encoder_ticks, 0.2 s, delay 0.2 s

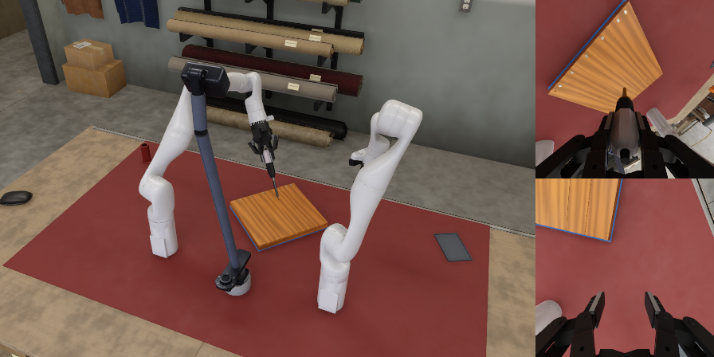R joints -36 22 -39 107 8 59 55, 428 -331 964, -4 12 -99, 87 -49 -9, 56. L joints 19 38 13 76 -36 88 -4, 482 78 993, -37 -43 -82, 16 -90 40, 29. Camera -997 -499 2074, 74 29 -60, 37 -93 1
1641,2295,1599,3260,2135,2714,2669,56,2269,2486,2193,2916,1634,3046,2004,29

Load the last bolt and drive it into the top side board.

1592,2250,1624,3268,2173,2723,2722,56,2282,2357,2240,3068,1765,2959,2036,15
